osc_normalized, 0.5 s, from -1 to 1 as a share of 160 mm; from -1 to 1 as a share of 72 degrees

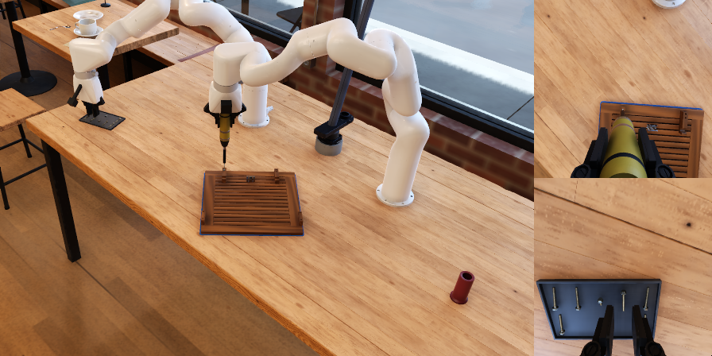R 520 -748 48, -5 -1 -100, 32 -95 0, 20. L 400 -145 224, -17 -19 -97, -76 65 1, 33. Camera 1456 942 1137, -61 -52 -60, -68 73 6

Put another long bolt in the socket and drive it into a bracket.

[0.001, 0.000, -0.051, 0.000, 0.000, 0.000, 0.73, 0.000, -0.001, -0.051, 0.000, 0.000, 0.000, 1.00]
